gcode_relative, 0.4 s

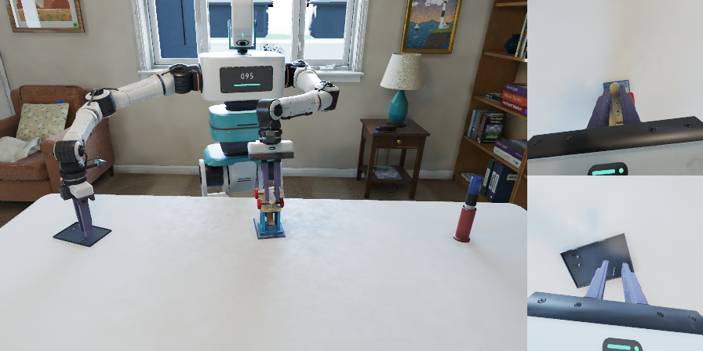R 450 -579 36, 0 0 -100, 86 51 0, 28. L 578 -18 144, 18 -1 -98, -9 -100 0, 19. Base. Camera 1511 -280 642, -89 22 -40, 24 97 0

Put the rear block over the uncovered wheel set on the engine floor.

T2 G91 G1 X1.8 Y0.7 Z-16.6 A0.0 B0.2 C0.0 S0.4
